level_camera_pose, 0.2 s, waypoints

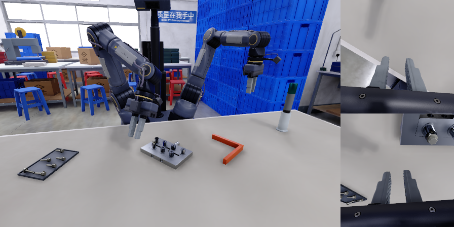R -125 292 549, -24 88 -41, 86 -1 -51, 20. L 386 197 825, 0 100 -1, -72 -1 -69, 25. Base. Camera 369, 0 36 93, 100 0 0
R469573387476588459586499449020 L596549456500600499428499431025 B500500500

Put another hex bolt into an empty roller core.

R456574384480595476575500434020
